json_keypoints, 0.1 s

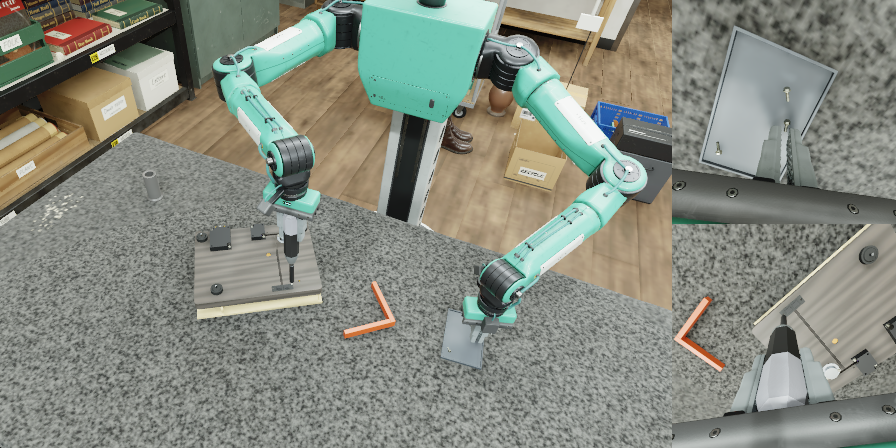R 703 -78 1005, 0 0 -100, 9 -100 0, 32. L 621 381 784, 2 1 -100, -32 95 0, 7. Base. Camera 1359 272 1751, -67 -25 -69, -40 91 6
{"right": {"points": [702.9, -77.3, 1124.6, 700.8, -51.4, 1004.6, 705.3, -103.6, 1004.7]}, "left": {"points": [618.3, 379.9, 904.2, 616.6, 393.8, 784.3, 625.3, 368.3, 784.2]}, "base": [0.0, 0.0, 0.000]}

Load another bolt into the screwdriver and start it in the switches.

{"right": {"points": [702.5, -77.1, 1126.1, 700.9, -56.4, 1006.1, 704.6, -98.4, 1006.2]}, "left": {"points": [618.2, 379.9, 904.4, 616.2, 394.5, 784.4, 625.4, 367.5, 784.4]}, "base": [0.0, 0.1, 0.000]}
